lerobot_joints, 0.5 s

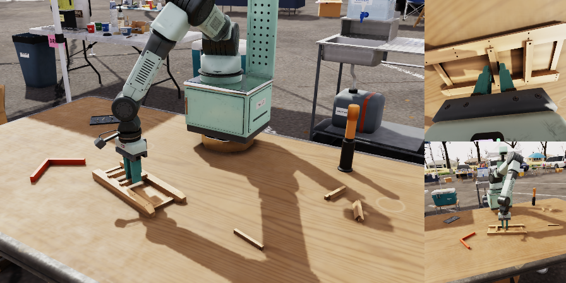R joints -20 61 -32 109 63 31 138, 446 -72 39, -1 0 -100, -27 -96 0, 22. Camera 1232 675 616, -78 -47 -40, -52 86 0
{"j1.pos": -19.5, "j2.pos": 60.8, "j3.pos": -32.1, "j4.pos": 108.5, "j5.pos": 63.4, "j6.pos": 31.4, "j7.pos": 138.2, "grip.pos": 23}

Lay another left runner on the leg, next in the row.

{"j1.pos": -24.5, "j2.pos": 53.8, "j3.pos": -34.0, "j4.pos": 113.4, "j5.pos": 58.2, "j6.pos": 32.2, "j7.pos": 135.2, "grip.pos": 37}
